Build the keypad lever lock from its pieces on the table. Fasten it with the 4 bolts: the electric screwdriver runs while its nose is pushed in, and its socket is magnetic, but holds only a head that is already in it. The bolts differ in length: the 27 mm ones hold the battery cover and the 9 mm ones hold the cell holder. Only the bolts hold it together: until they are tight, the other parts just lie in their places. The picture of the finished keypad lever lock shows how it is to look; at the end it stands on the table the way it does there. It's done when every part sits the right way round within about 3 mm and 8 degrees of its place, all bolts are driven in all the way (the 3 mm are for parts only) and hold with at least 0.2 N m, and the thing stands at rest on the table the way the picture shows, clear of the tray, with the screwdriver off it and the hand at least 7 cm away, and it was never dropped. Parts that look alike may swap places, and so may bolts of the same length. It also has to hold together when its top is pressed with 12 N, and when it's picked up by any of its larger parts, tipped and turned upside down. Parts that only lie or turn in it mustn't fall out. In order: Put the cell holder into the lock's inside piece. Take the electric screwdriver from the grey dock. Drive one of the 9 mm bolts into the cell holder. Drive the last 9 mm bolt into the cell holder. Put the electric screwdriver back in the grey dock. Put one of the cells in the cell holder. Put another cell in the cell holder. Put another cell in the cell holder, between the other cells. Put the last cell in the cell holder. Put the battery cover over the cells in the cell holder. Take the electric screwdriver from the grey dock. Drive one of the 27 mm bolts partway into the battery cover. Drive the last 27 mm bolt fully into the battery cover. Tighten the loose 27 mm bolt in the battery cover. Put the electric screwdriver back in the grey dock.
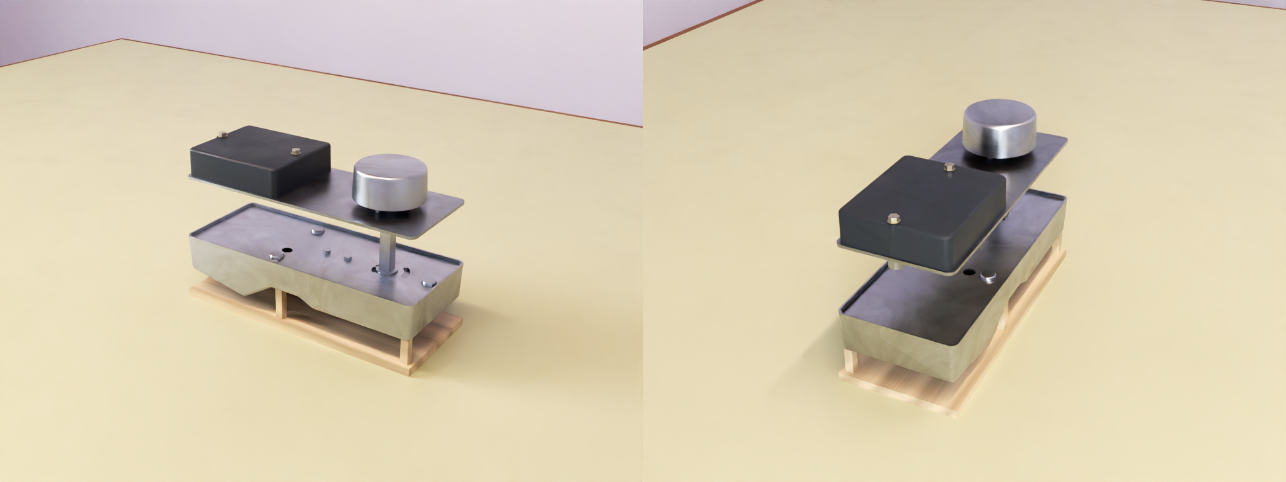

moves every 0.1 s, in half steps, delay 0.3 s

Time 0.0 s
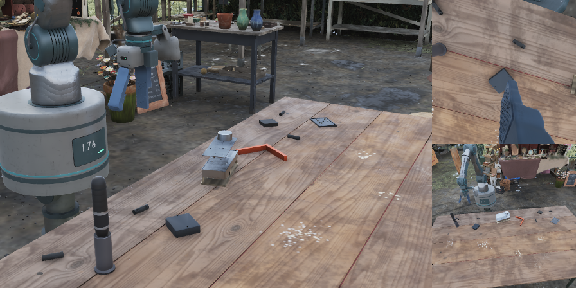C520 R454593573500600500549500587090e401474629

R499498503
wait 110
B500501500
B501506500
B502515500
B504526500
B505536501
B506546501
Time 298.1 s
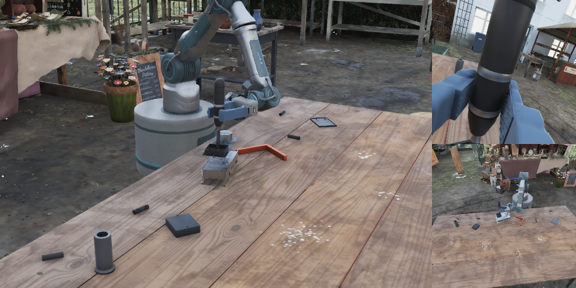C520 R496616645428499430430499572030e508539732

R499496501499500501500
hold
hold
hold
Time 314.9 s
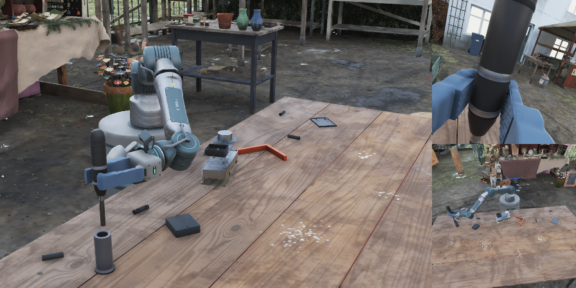C520 R432616516426499433433500574030e459579645

R496548502
R501554501
R503556503
R502550504
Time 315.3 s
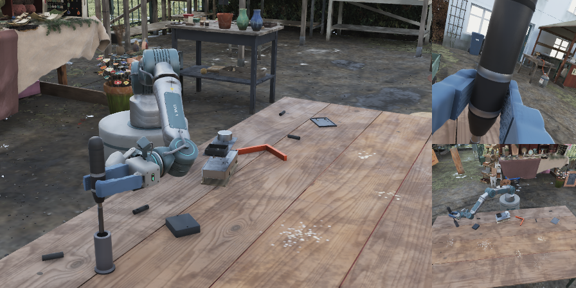C520 R431623515426499433433500574030e459584643

R499540504500500500500
R499532504
R497526503
R499518501
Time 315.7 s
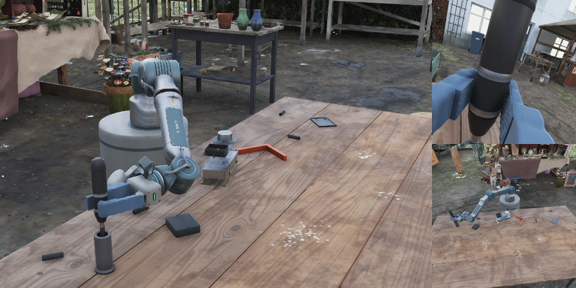C520 R431634515425499433433500575030e460591642

hold
R499496504
hold
hold
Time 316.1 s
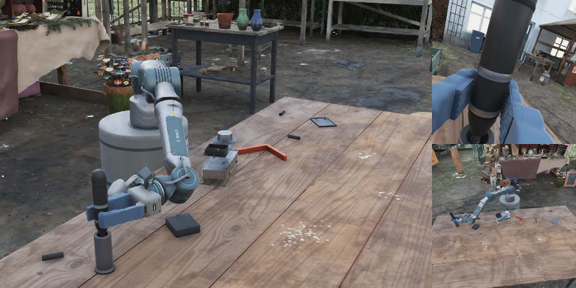C520 R431638515425499433433499575030e460595641

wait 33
R499496504
R499498504
R497500506
R497500506
R499500504
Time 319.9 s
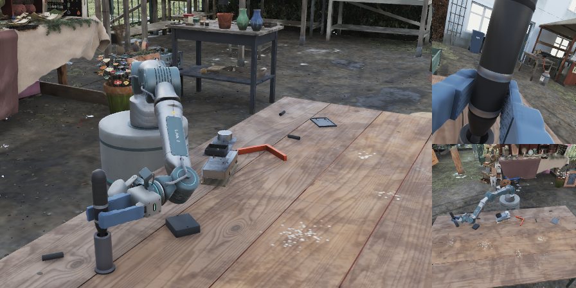C520 R431639515426499433433499575030e460595641

R500500503
R500502503
R499502504
R499502504
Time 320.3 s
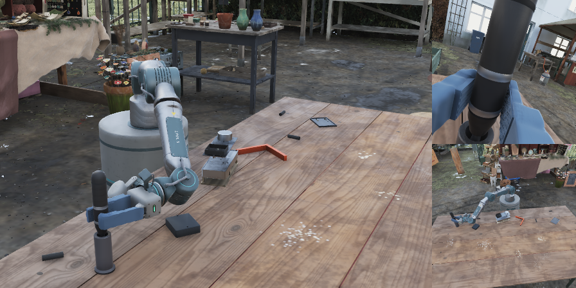C520 R431640516425499433433499575030e460595641

R499502504
R499502504
R499500504
R499500504
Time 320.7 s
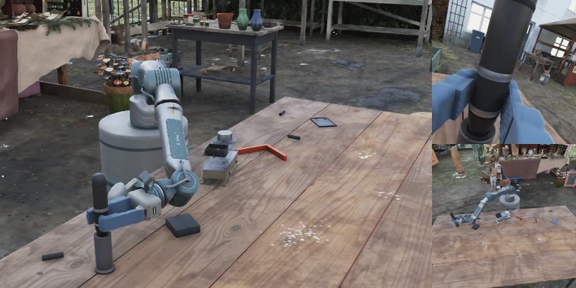C520 R431641516425499433433499575030e460596641

R500500506
R499494504
hold
hold
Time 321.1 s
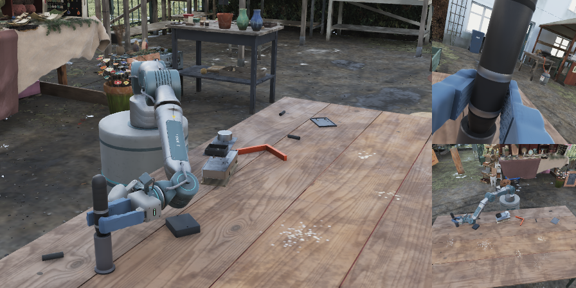C520 R431642516425499433433500575030e460597641

hold
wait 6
R502496504499500501500
hold
hold
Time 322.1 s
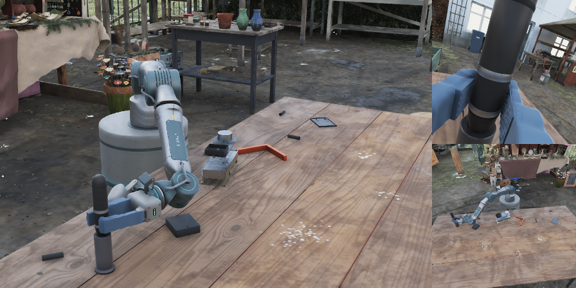C520 R431642516425499433433499575030e460596641

R499498504
R499500504
R497502503
R499494504
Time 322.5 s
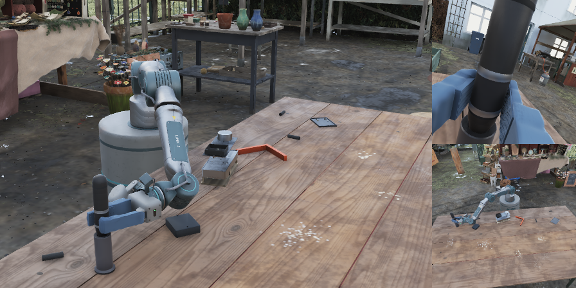C520 R431642516425498433433499575030e460597640

hold
hold
hold
hold
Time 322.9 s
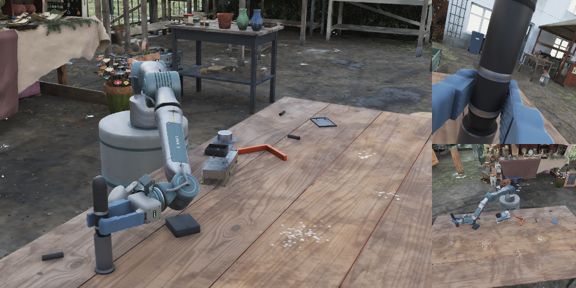C520 R431642516425498433433499575030e460597640

hold
hold
hold
R499494504500500500526
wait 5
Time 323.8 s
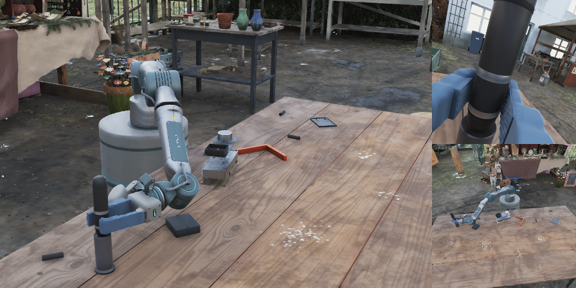C520 R431641516425498433433499575058e460597641

hold
hold
hold
hold
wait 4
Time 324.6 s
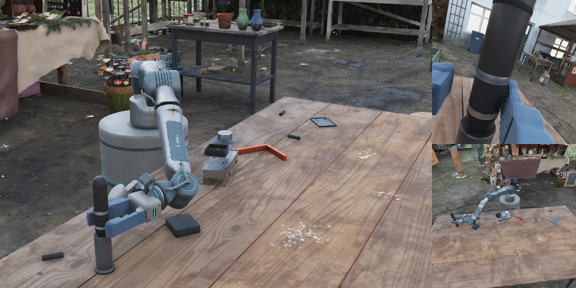C520 R431642516425498433433499575056e460597640

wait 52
R505498513
R514498524
R535496538
R553494552
R560488567504498496500
R555482579508496494500
R553472587513494490500
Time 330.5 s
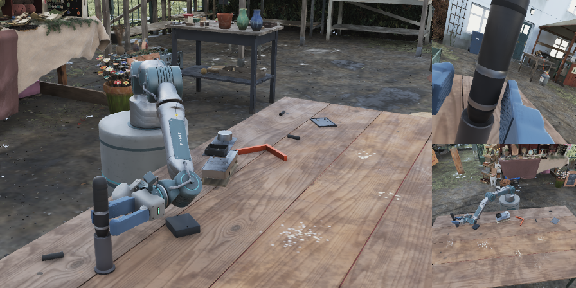C520 R436642521426498433433499574056e464591643

R554470590514494489504
R557464592513494485500
R557466592512492484500
R558470593512492484500
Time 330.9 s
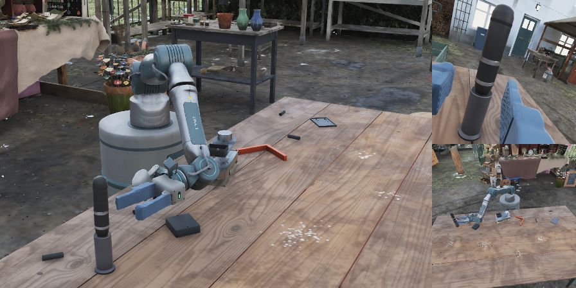C520 R447639536429505430430498571056e469571652

R555476596511492485500
R555478595509492484500
R555480596508492482500
R554484596507492483503
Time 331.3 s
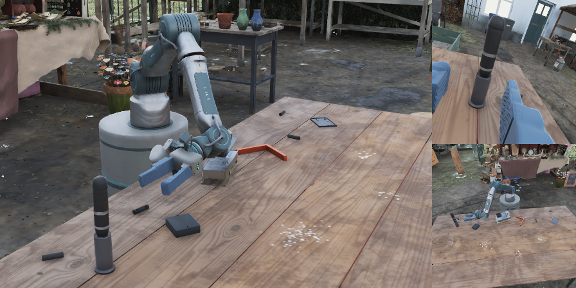C520 R459633555434518427425500567060e473552665

R554488599508492485500
R556490597507492483500
R557490596508490482496
R560494596508490482500
